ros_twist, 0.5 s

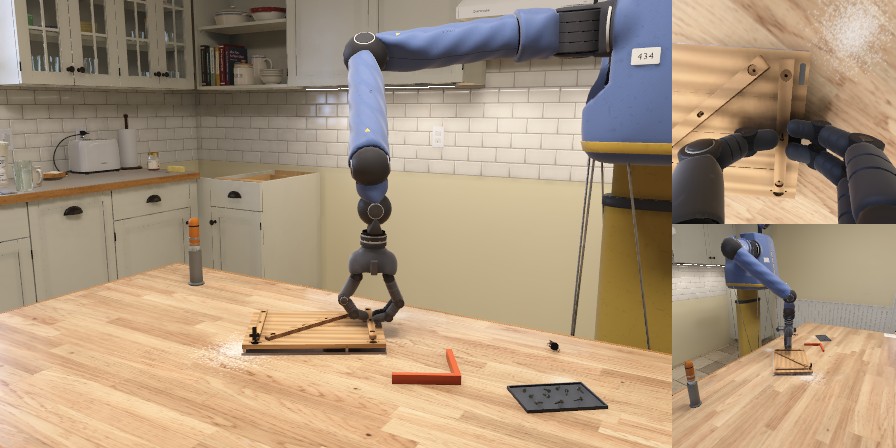R 660 -530 37, 0 -2 -100, -55 84 -2, 8, tips 0 -18 159, 15 13 160, -15 13 160. Base. Camera 1839 131 523, -83 -53 -19, -54 84 0

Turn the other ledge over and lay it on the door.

twist: {linear: {x: 0.000, y: 0.000, z: -0.005}, angular: {x: 0.00, y: 0.00, z: 0.00}}
gripper: {position: 0.000}
thumb: {thumb_x: 0.000, thumb_y: 0.000, thumb_z: 0.000}
index: {index_x: 0.000, index_y: 0.000, index_z: 0.000}
middle: {middle_x: 0.000, middle_y: 0.000, middle_z: 0.000}
cmd_vel: {linear: {x: 0.000, y: 0.000}, angular: {z: 0.000}}
